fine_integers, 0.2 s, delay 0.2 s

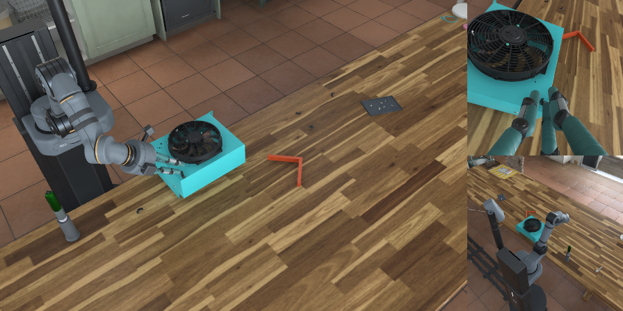R 557 230 189, 1 71 -71, 48 62 62, 18. Base. Camera 1436 -143 1205, -57 39 -72, 59 80 -4
55750,22979,18943,-6792,-26613,-11013,1765,0,0,0

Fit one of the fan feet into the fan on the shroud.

55717,22674,19301,-11513,-27609,-5511,1766,-1,6,0
